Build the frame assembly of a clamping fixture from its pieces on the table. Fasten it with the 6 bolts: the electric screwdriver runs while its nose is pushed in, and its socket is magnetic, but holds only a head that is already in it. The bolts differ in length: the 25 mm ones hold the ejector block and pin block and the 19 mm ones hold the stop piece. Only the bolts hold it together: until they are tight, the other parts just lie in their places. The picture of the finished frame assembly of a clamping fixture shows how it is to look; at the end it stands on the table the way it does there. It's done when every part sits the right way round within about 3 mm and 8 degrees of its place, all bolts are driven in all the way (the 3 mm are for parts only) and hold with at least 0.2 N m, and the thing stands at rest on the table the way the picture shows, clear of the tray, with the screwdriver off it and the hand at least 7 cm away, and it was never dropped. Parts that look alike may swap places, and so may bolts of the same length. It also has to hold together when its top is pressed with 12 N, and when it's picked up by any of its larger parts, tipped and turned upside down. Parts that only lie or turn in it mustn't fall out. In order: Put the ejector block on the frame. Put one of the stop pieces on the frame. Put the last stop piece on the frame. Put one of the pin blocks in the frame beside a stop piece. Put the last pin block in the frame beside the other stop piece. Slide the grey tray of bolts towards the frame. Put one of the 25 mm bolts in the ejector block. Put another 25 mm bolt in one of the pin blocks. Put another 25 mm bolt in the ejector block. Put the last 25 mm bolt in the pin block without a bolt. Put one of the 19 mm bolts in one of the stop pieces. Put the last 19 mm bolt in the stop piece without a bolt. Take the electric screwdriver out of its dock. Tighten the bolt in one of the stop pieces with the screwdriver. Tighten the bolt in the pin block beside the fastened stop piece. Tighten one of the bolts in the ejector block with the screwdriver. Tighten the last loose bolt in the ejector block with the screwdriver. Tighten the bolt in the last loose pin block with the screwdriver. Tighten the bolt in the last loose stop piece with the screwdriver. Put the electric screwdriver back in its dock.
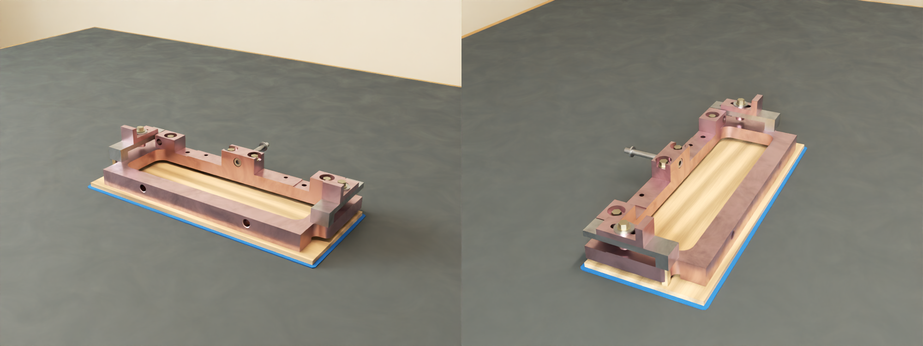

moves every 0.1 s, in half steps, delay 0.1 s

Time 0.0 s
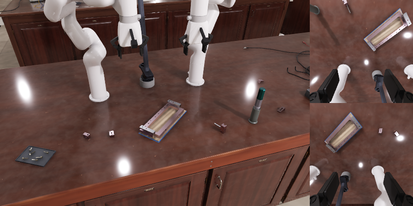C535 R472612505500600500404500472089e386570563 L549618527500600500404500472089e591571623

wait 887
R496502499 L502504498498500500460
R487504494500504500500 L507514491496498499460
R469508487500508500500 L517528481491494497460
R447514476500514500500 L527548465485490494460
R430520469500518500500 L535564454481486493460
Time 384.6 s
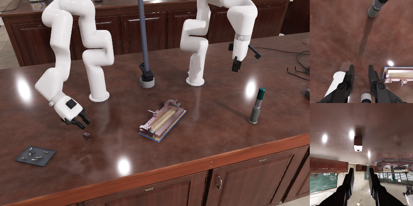C535 R413689472570564468542500591032e406568550 L608643536500600500445500416030e585574640

R499520496
R500510502
hold
hold
hold
hold
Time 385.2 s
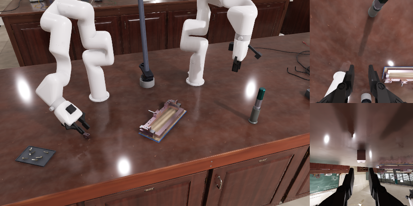C535 R412694472569564467543500590032e406569543 L608643536500600500445500416030e585574640

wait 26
R500504500
R500512500498502500500
R500522500498502502500
R500532500
R500532500
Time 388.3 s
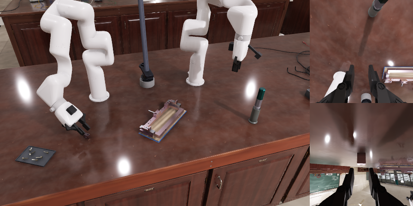C535 R412697472568565466544500590032e406570541 L608643536500600500445500416030e585574640

R500526500
R498516498
hold
hold
hold
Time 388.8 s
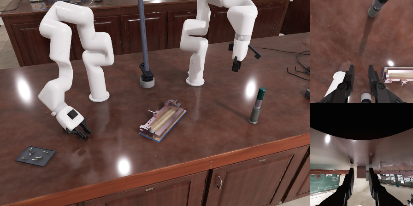C535 R412702472568565466544501590032e407573534 L608643536500600500445500416030e585574640

R500500500500500500468
hold
hold
hold
hold
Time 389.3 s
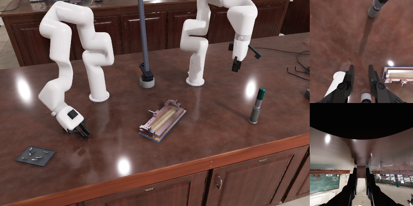C535 R412702472568565466544501590017e407573534 L608643536500600500445500416030e585574640

hold
hold
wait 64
R500498500
R500488500
R500476498501500504500
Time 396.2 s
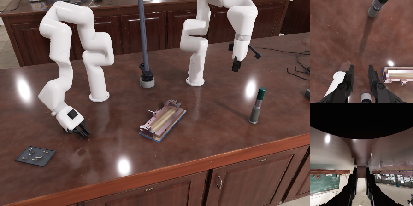C535 R412702471568565466544501590017e407573534 L608643536500600500445500416030e585574640

R502468498509500517500
R504470499518500533500
R506480499522500547500
R506494499525500553500
R506500499525498555500
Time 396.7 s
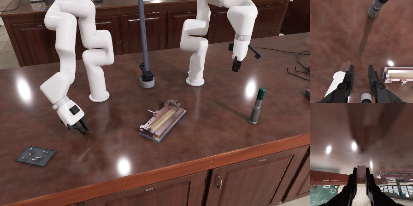C535 R412696471553581474544500590017e408568549 L608643536500600500445500416030e585574640

R507500495525498555500
R507500495525500553500
R509500494525500553500
R506502497525498553500
R502502500525498555500
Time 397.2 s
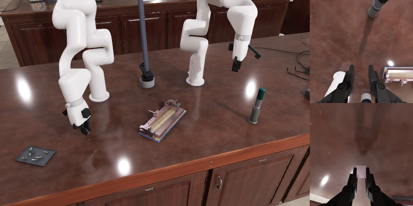C535 R414696471509599495544500590017e411567552 L608643536500600500445500416030e585574640

R500500500528500556500
R502496498528500556500
R506498497528500556500
R506502499528500556500
R506516501522500545500
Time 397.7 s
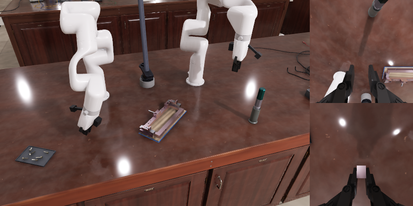C535 R414695470461590518543500590017e419571538 L608643536500600500445500416030e585574640

R506532501515500530500
R502536502509500515500
R504528499
R500514498
hold
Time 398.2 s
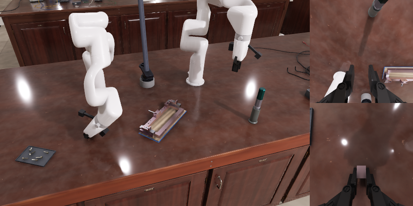C535 R415702470441576528543500590017e429580526 L608643536500600500445500416030e585574640

hold
hold
hold
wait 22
R500500500500500500515
R500500500500502500514
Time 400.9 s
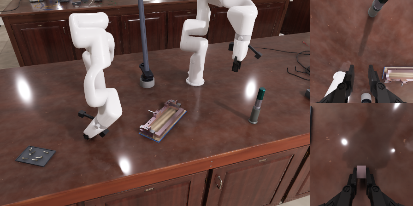C535 R415702470442576528543500590017e429580525 L608643536500600500445500416030e585574640

hold
R500500500500500500500
hold
hold
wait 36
R500492500
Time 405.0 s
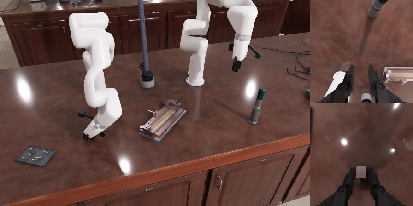C535 R415702470442576528543500590031e429580525 L608643536500600500445500416030e585574640

R500480500
R500468498500512500500
R496462499500528500505
R494468499500542500500
R495480497500550500500e501514480
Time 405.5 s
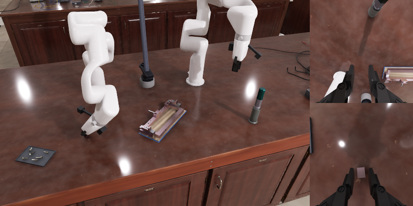C535 R415696470446576535555501584032e428579527 L608643536500600500445500416030e585574640

R494492499502556500500
R493494497502558500500
R493496497500558500500
R495496497500556500500
R493494497500556498500
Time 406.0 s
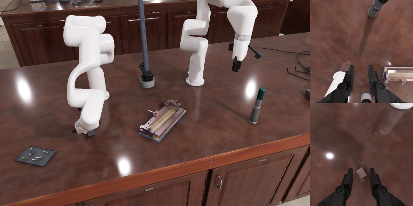C535 R414693470469576557588501547036e427582521 L608643536500600500445500416030e585574640

R496494499500556498500
R493494497500556500500
R493496497502556500500
R495496497500556498500
R493496497500556498500
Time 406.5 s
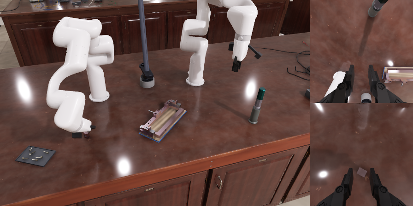C535 R412692469501576564600500497036e421584517 L608643536500600500445500416030e585574640

R493498497500554498500
R493502497500548500500
R495510497500534500500
R500518500500516498500
R498518502500506500500
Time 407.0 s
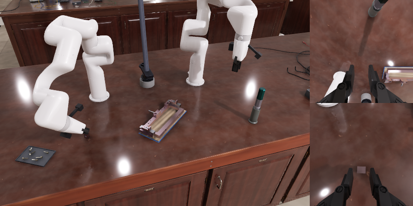C535 R411693468527577559591500459036e416584516 L608643536500600500445500416030e585574640

R500510500
hold
hold
R500500502
hold
hold
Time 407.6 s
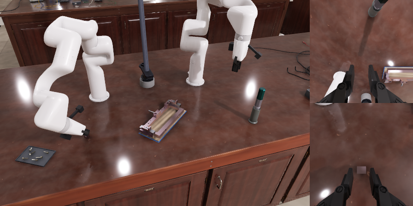C535 R411695468527577558590500457036e416585516 L608643536500600500445500416030e585574640

hold
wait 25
R500508500
R500516498500502500500
R500526500
R500532498
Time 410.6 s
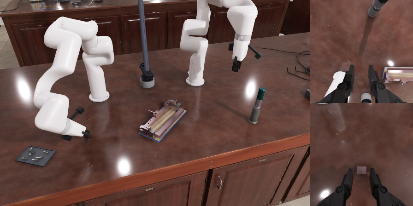C535 R411697468528576558590500457036e416585515 L608643536500600500445500416030e585574640

R502530500
R500522502
R500510498
hold
hold
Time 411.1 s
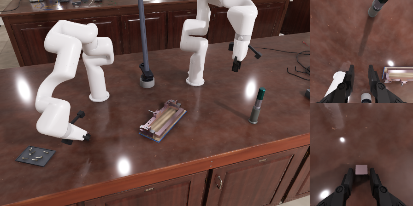C535 R411703468528577558590500457036e416588512 L608643536500600500445500416030e585574640

R500498500500500500464
hold
R500500500
hold
hold
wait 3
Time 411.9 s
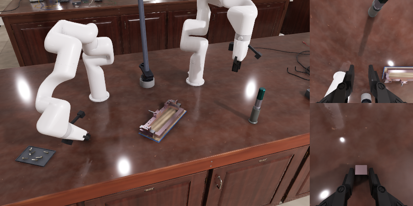C535 R411702468528577558590500457027e417588512 L608643536500600500445500416030e585574640

hold
hold
hold
hold
hold
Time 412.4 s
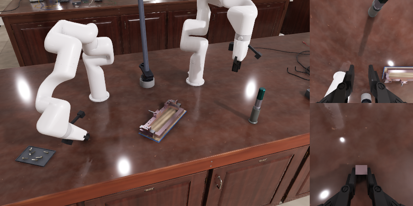C535 R411702468528577558590500457021e417588512 L608643536500600500445500416030e585574640

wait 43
R500496500
R500486500
R500468500
R502442500498500500500
R511424502494502503500
R530416507485502507500
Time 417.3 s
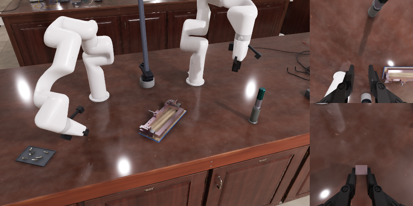C535 R412693468528577557590500456021e416585515 L608643536500600500445500416030e585574640

R553424515474502513500
R574446516461502521500
R587474522456502526500
R595490522450504527500
R598496518446504527500
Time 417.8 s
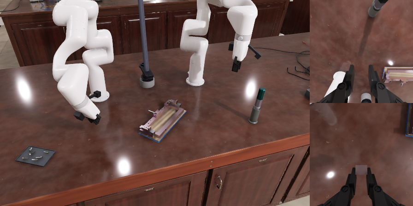C535 R429679472515594530589501454021e415569543 L608643536500600500445500416030e585574640

R599504522448504529500
R599504524448504529500
R599500524448504527500
R597500524448502527500
R600500526450502529500
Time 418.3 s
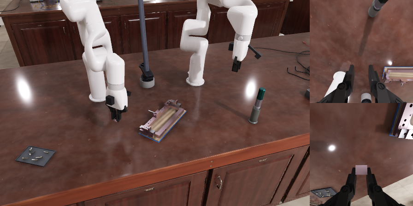C535 R454679478490598484587500450021e410566563 L608643536500600500445500416030e585574640

R600500528450504531500
R600498526448504531500
R591502521450504529500
R585518522456502528500
R570534521463502522500
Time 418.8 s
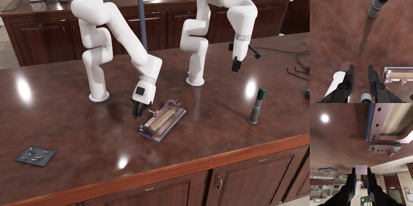C535 R479680484466576445585499447021e422568556 L608643536500600500445500416030e585574640

R547556514476502516500
R523564504487502508500
R504554499
R502532502
R500516500
